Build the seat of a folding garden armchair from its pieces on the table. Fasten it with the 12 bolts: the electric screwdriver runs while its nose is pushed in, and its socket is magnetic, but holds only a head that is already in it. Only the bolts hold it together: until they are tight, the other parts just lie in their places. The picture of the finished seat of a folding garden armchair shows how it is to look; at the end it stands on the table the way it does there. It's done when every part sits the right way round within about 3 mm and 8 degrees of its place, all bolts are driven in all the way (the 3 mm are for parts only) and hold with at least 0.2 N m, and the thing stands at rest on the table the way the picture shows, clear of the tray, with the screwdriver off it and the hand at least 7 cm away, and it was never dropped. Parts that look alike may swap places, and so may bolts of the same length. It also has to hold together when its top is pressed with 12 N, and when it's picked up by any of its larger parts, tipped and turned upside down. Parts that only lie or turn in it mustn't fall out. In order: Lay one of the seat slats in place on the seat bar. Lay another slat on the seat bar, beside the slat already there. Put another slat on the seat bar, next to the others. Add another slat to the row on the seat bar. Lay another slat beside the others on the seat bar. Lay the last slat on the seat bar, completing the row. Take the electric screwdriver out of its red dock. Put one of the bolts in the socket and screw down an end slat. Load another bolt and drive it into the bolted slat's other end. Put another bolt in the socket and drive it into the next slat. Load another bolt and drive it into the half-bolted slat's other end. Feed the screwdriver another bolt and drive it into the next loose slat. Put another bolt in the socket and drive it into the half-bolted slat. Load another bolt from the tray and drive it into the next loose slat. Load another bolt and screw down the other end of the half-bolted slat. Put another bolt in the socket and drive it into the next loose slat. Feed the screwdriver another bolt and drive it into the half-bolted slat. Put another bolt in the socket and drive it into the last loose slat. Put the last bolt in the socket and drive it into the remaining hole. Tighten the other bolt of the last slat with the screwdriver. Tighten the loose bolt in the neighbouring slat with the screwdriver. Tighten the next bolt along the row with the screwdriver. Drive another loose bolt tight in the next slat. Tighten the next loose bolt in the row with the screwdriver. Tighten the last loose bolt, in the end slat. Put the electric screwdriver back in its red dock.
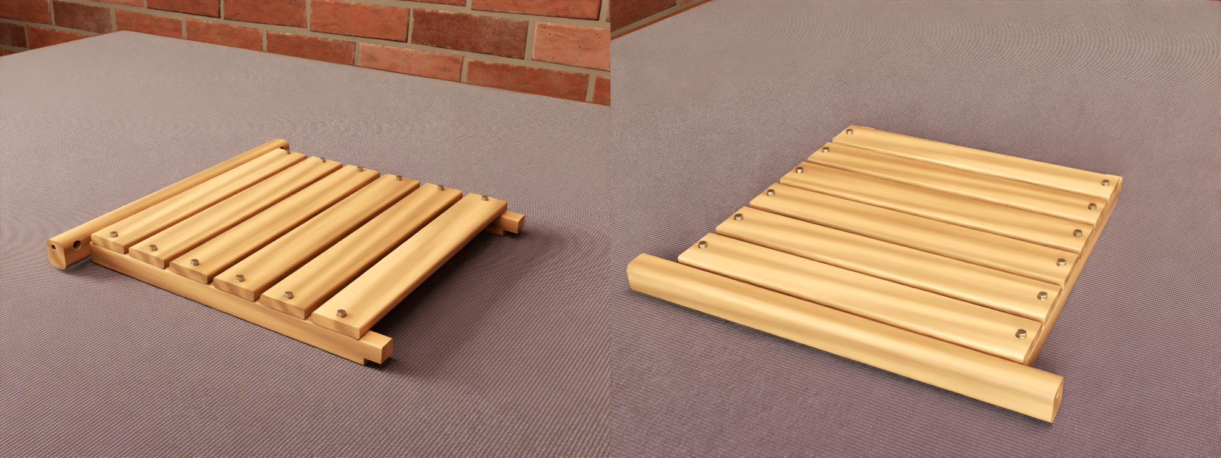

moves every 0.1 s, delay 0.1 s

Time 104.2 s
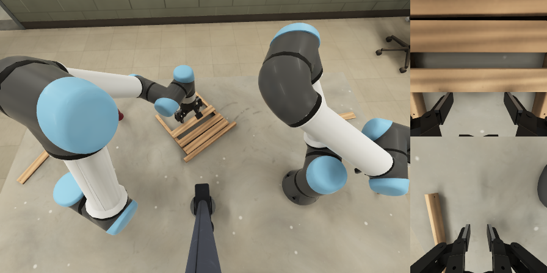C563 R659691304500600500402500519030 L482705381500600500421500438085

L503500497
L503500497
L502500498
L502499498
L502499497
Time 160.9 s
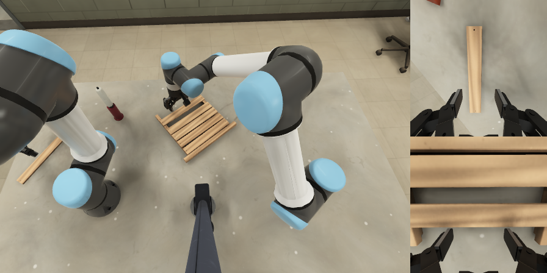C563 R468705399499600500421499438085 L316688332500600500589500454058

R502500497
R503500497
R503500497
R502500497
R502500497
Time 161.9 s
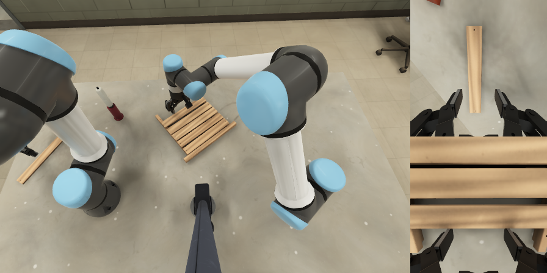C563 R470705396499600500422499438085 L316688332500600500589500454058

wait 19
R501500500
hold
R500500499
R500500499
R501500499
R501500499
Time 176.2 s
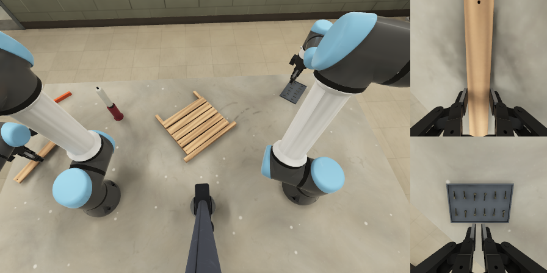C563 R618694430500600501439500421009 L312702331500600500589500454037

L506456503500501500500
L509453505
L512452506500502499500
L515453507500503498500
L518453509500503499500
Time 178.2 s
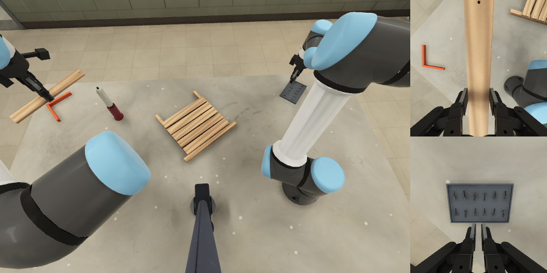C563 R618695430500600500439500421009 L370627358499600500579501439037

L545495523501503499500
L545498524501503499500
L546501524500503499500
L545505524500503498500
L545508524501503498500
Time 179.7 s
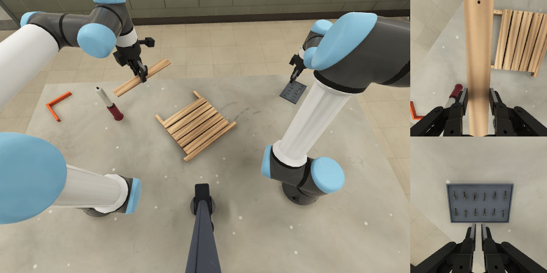C563 R618694430500600501439500421009 L439645392499600499569500427037

L529540514501503499500
L527542513501503499500
L523544512500503499500
L519546510501503499500
L517548508501502499500
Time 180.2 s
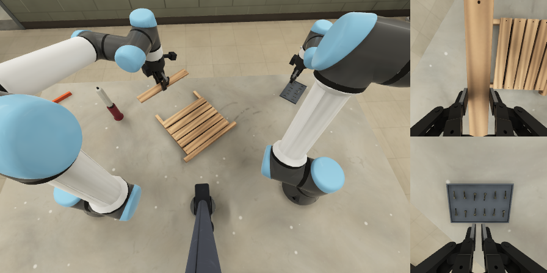C563 R618694430500600501439500421009 L453665398499600499565500424037

L514548507501502499500
L511545505
L508540503
L504530503
L502523501
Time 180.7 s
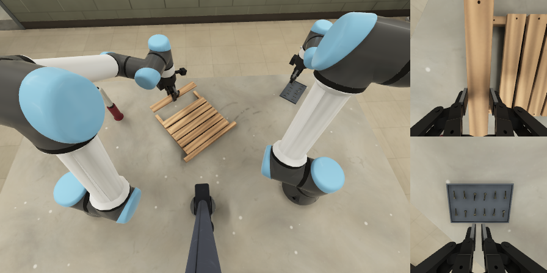C563 R618695430500600501439500421009 L461691402500600499562499422037

L501514500
L500508500
L500503501
hold
hold
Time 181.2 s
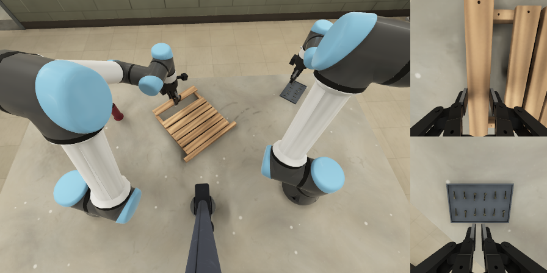C563 R618695430500600501439500421009 L462698403501600500562500422037

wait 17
L500501499
L501504497
L503507496
L504508495
L504507495
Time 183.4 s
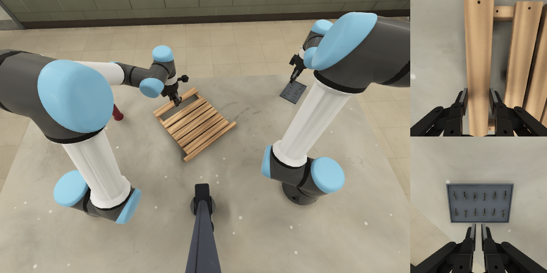C563 R618695430500600501439500421009 L462700401500600500562499422037

L503506496
L502504498
L501502499
L501501499
L501501499
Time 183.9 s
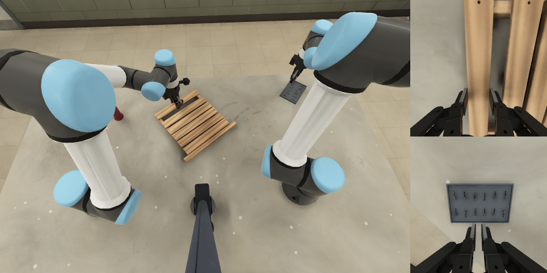C563 R618695430500600501439500421009 L464702400500600500562500422037

L501501499
L501501499500500500514
L500501499500500500508
hold
L500499500
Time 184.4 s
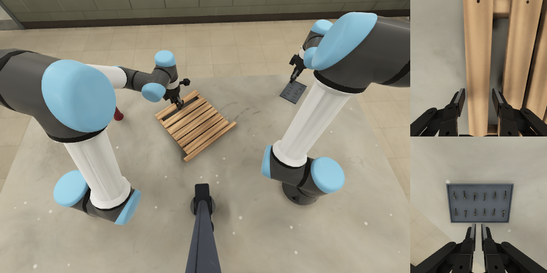C563 R618695430500600501439500421009 L464703399501600500562500422044

L500498501
L500495501
L500491500500498500500
L499491501500491500500
L498494503499482500500
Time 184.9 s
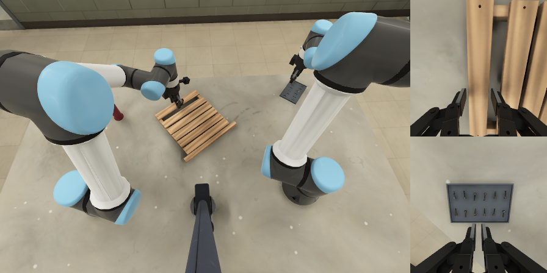C563 R618695430500600501439500421009 L464700399501600500565500424045

L498497505499475500500
L498499507500471500500
L498501507500470500500
L498501506500469500540
L498500506500469500500
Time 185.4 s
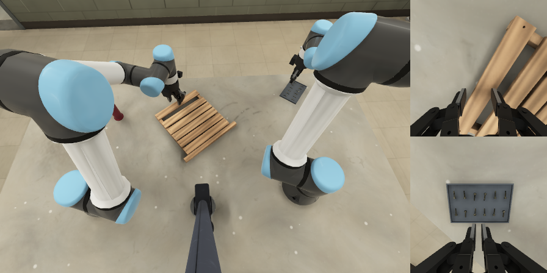C563 R618695430500600501439500421009 L463699402501600500594499465045

L497501506500470500500
L497502506500469500500
L497502506500469500500
L498502507500469500500
L498503507500470500500
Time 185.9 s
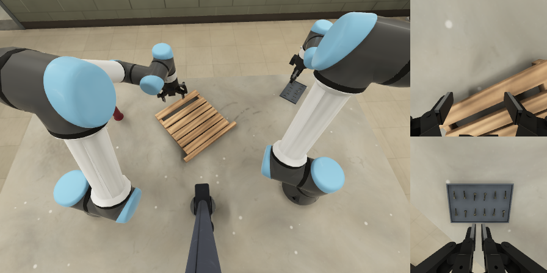C563 R618695430500600501439500421009 L461700406501600500597499523085

L498504505500472500500
L498505504500475500500
L499507502500483500500
L500508500500493500500
L502508498500498500500
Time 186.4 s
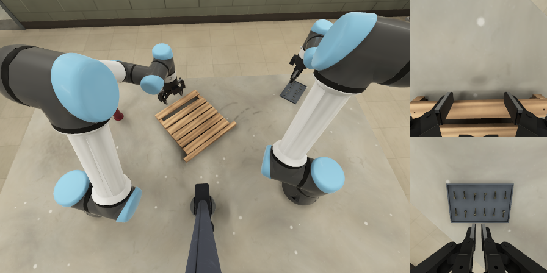C563 R618695430500600501439500421009 L461703408500600500579500561085

L502506497
L502503497
L502501498
L503500498
L503500497
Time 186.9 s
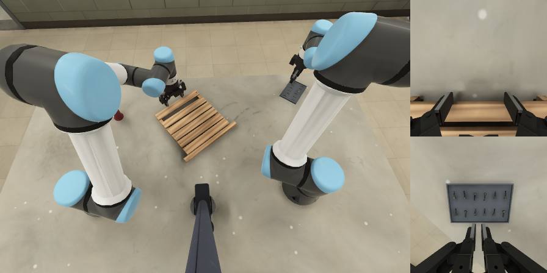C563 R618695430500600501439500421009 L462705407500600500579500562085

L502500497
L502500497
L503500497
L503500497
hold
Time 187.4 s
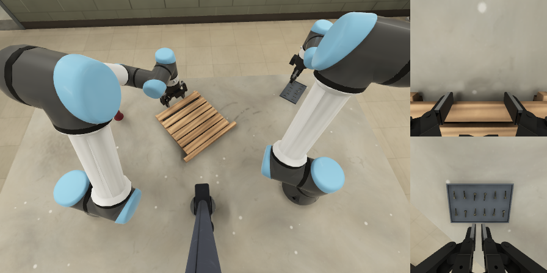C563 R618695430500600501439500421009 L463705405500600500579500562085

L501500498
hold
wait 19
L501500499
hold
L501500499
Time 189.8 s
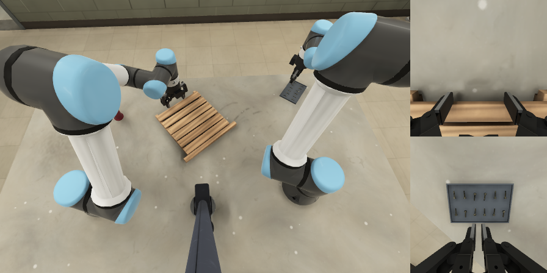C563 R618695430500600501439500421009 L464705404500600500579500562085

L500500499
L500500499
L500500499
L501500499
hold
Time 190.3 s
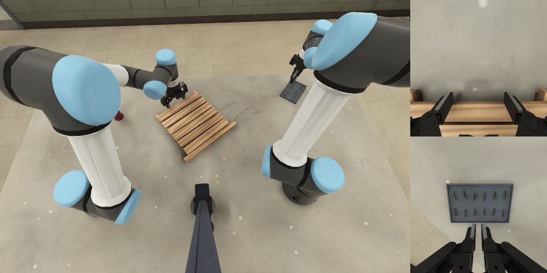C563 R618695430500600501439500421009 L464705404500600500579500562085

hold
hold
L500500500500499500500
hold
hold
hold
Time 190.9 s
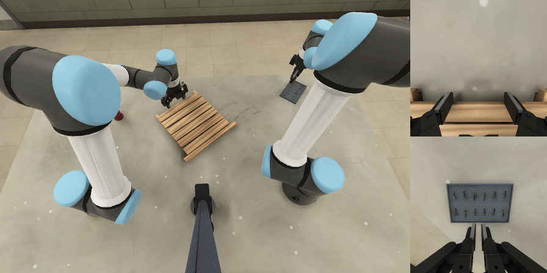C563 R618695430500600501439500421009 L464705404500600500578500562085

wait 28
L499498501
L498494502
L497487503
L496478503500501500500
L495469503
L491462501500503500500
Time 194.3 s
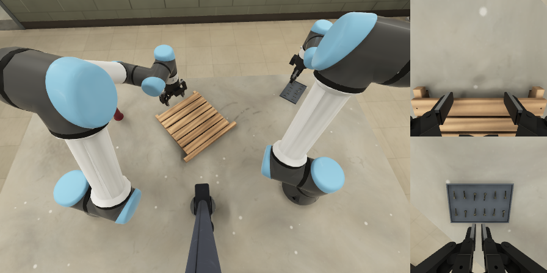C563 R618695430500600501439500421009 L463699405500600500578499562085

L485458498500506500500
L480456495499508500500
L476456493499509501500
L471458493500510501475
L466462492499511500500
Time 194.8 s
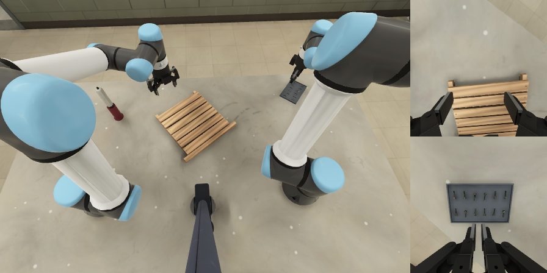C563 R618695430500600501439500421009 L454677403501600501585499553085

L462465490499511500500
L460468489499511501500
L459472489499510501500
L457474489499510501500
L456476489499511501500
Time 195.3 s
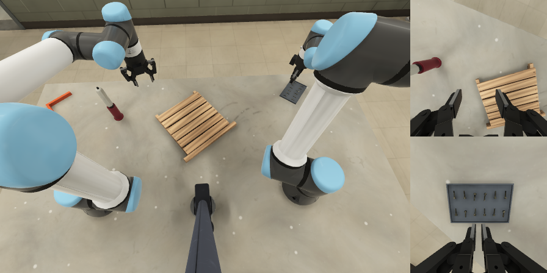C563 R618695430500600501439500421009 L436660399501600501593499536060

L454479488499511501500
L454484488499510501500
L452487489500511501500
L453493489500510501500
L454500488499509501500
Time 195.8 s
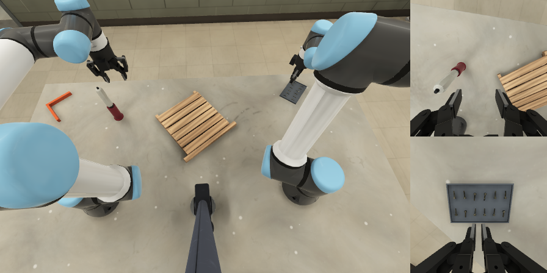C563 R618695430500600501439500421009 L409648392501600501599499515060

L462506490499507501500
L473508493499504501500
L485507496499502501500
L494504499
hold
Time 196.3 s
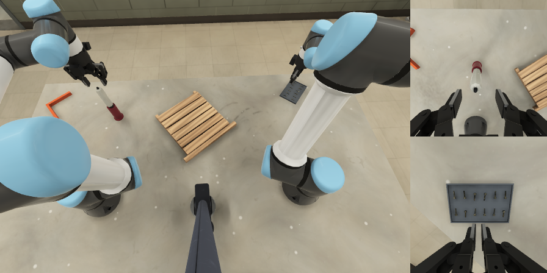C563 R618695430500600501439500421009 L392649388501600500600499504060

L500501500
hold
hold
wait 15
L500502500500498500500
L499507500500493500500
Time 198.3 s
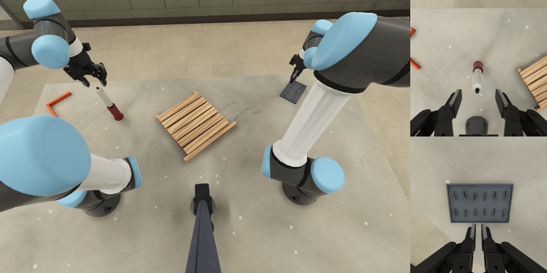C563 R618695430500600501439500421009 L391650388500600499600500504060

L499514500500488500500
L499520499500482500500
L499522499501480500500
L499521499501482500500
L500518499500486500500
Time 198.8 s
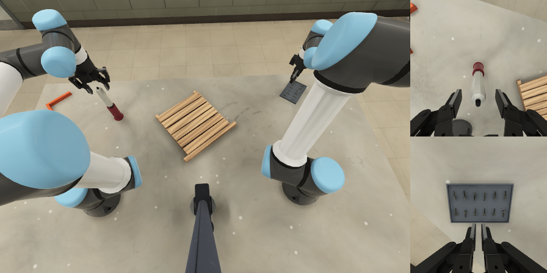C563 R618695430500600501439500421009 L391658388500600499596500529060

L500514500500493501500
L500511500
L500509500
L500507500
L500505500
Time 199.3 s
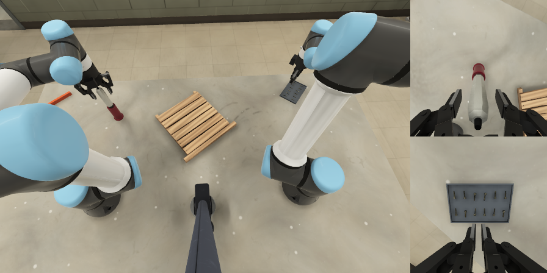C563 R618695430500600501439500421009 L390666387500600499591501541060

L500503500500500500460
L500501500500500500460
L500500500500500500460
L500500500500500500490
L500500500500500500490
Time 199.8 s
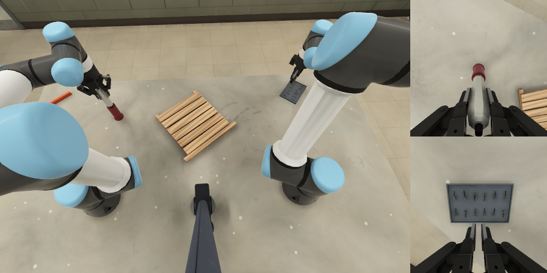C563 R618695430500600501439500421009 L390667388500600499591501541027

L500500500500500500490
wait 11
L500498500
L500495500
L500488500
L500481500
L500474500
L500469500
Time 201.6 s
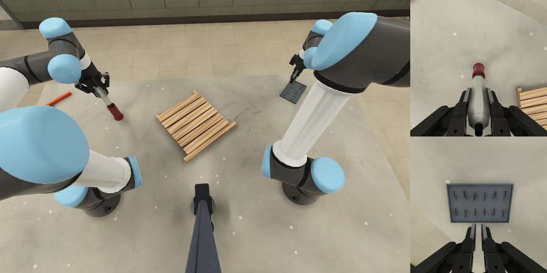C563 R618695430500600501439500421009 L390663387500600500591501541027

L500465500
L500463500
L500470500
L500478500
L500488500
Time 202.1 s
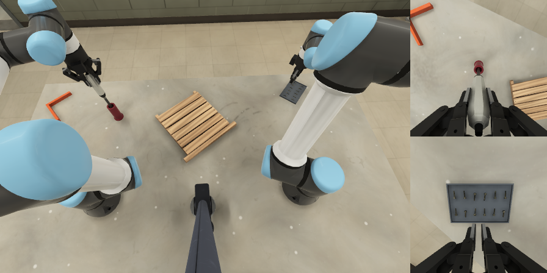C563 R618695430500600501439500421009 L391647387500600500591500541027

hold
hold
hold
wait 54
R501501501 L500497500
R503504503500501500500 L501493500
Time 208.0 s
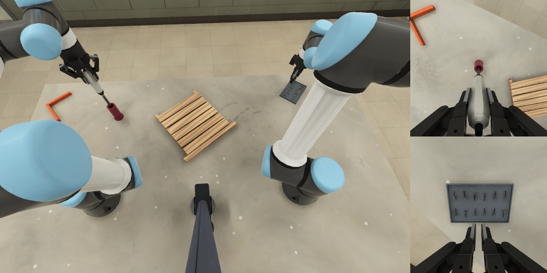C563 R618695430500600501439500421009 L391643387500600499591501541027

R505507506500502500500 L507489497501500499500
R506509507500503499500 L516486493502500497500
R507510508500503499500 L526486490503499495500
R507509509500502500500 L536490486503499493500
R506510508500502500500 L544494482504500491500
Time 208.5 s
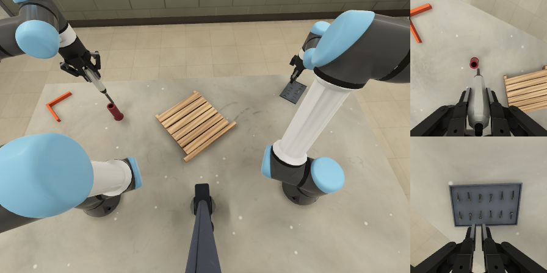C563 R620698433500600500436501423009 L397637385504600502591496541027

R505511506500502500500 L547497482504500489500
R504511505500502500500 L548498481504500488500
R502509503 L549499480503500487500
R500506501 L549499480503500487500
R500505500 L548501481502501487500
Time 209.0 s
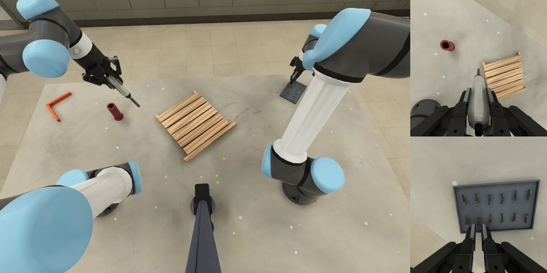C563 R623704436500600500434500425009 L422636374522597509588476541027

R500503500 L548502481501501487500
R500502500 L548503481500501487500
R500501500 L547505481500501487500
R500502500 L544507481500501488500
R500502500 L537507484500501490500
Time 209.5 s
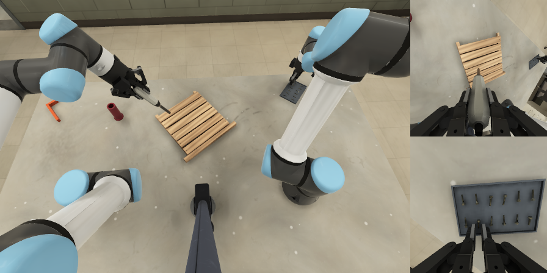C563 R623706436500600500434500425009 L448638363543590510581456539027

L527506488500501493500
R500501500 L516504493
L507502497500500498500
hold
hold
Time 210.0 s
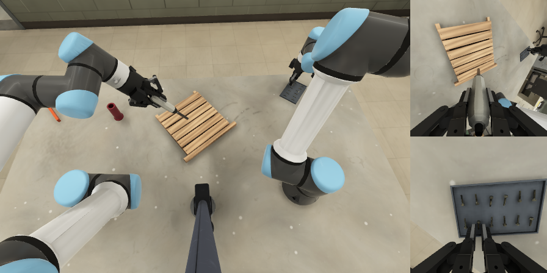C563 R623706436500600500434500425009 L461641357552585509577449538027

R500500500500500500503
R500500500500500500503
R500500500500500500495
hold
hold
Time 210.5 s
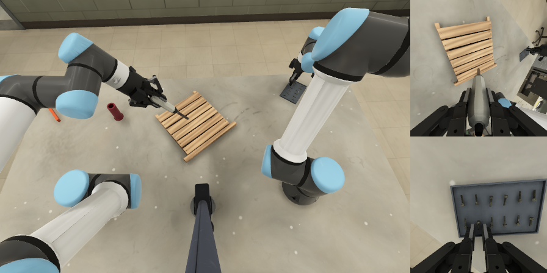C563 R623706436500600500434500425012 L461641357552585509576448539027

hold
hold
hold
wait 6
R500500500500500500503
hold
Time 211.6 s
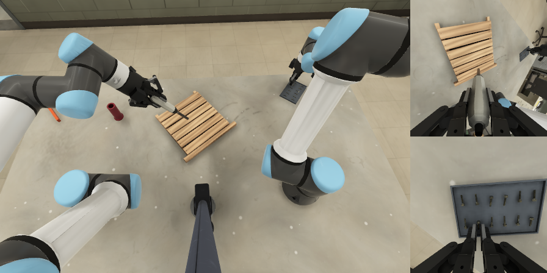C563 R623706436500600500434500425006 L461641357552585509576448539027

hold
hold
R499500500
R499500501
hold
hold
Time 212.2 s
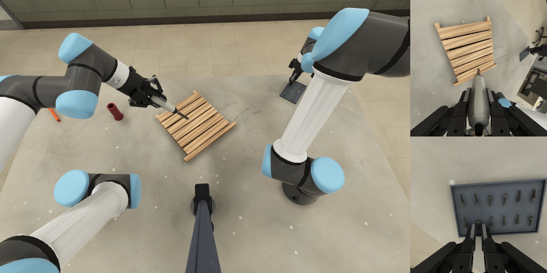C563 R623706436500600500434500425009 L461641357552585509576448539027

R500500500500500500503
R500500500500500500503
R500500500500500500496
hold
hold
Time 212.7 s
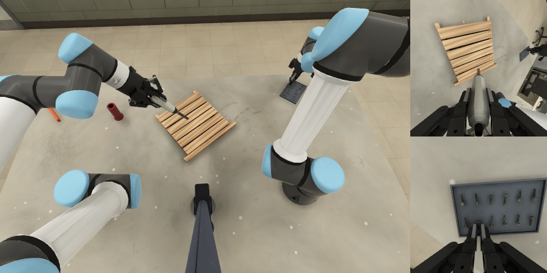C563 R623706436500600500434500425004 L461641357552585509576448539027

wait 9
R501500499
hold
R501500499
R501500499
R502500499
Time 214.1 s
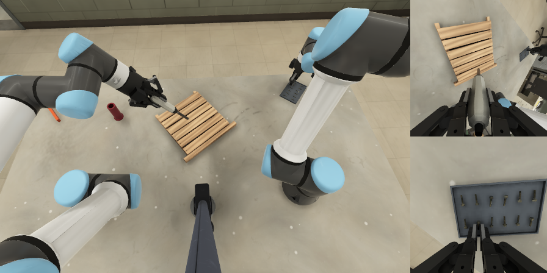C563 R623706436500600500434500425005 L461641357552585509576448539027

R501500499
R501500499
hold
R500501500
hold
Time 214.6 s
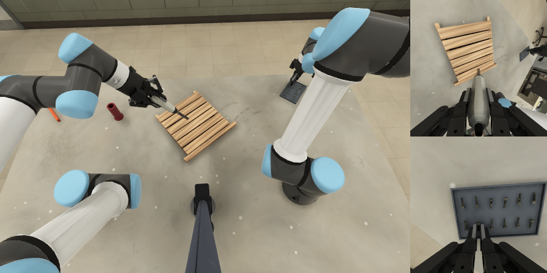C563 R624706435500600500434500425005 L461641357552585509576448539027

hold
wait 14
R500500500500500500495
hold
hold
hold
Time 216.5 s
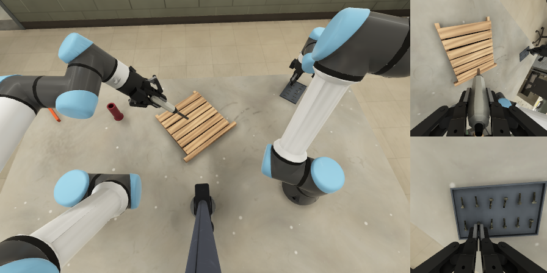C563 R624706435500600500434500425002 L461641357552585509576448539027

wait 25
R500498500
R500495500
R500488500
R499480499
R495472496500501501500
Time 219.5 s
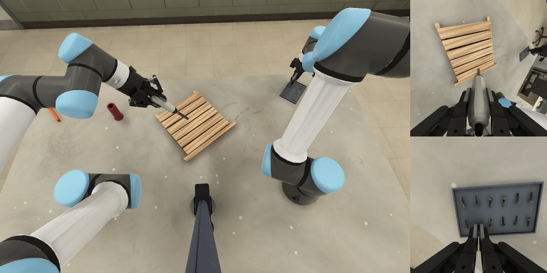C563 R624704435500600500434500425002 L461641357552585509577448539027

R489469493500503501500
R479471488501508503500
R470476482501514505500
R463481478501520508500
R459485475501524510500
